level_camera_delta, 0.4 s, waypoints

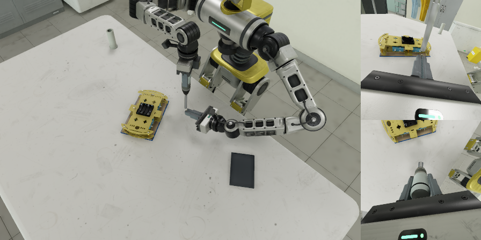R 16 775 764, -1 100 0, 28 0 96, 35. L 25 967 758, -81 19 55, 57 0 82, 2. Base. Camera 1822, -1 80 60, 100 1 0

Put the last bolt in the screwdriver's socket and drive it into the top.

R502511500500500500490 L500500500500500500502 B500500500
